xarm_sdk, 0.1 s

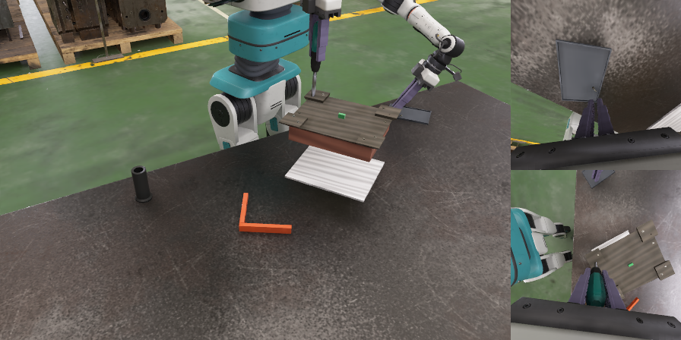R 344 -142 322, 1 3 -100, 93 -37 0, 27. L 434 242 44, -40 -31 -86, 60 -80 1, 8. Base. Camera 1045 -1125 802, -56 58 -59, 72 69 0
right.set_servo_cartesian([343.9, -141.5, 322.3, -180.0, -1.6, 68.4])
right.set_gripper_position(178)
left.set_servo_cartesian([434.2, 241.7, 44.0, 179.7, 30.2, 36.9])
left.set_gripper_position(53)
base.move(0.0, 0.0, 0.0)

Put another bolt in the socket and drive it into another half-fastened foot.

right.set_servo_cartesian([344.8, -142.4, 322.8, -180.5, -1.4, 42.4])
right.set_gripper_position(0)
left.set_servo_cartesian([434.1, 242.0, 43.6, 179.6, 30.1, 36.9])
left.set_gripper_position(60)
base.move(0.0, -0.1, 0.0)
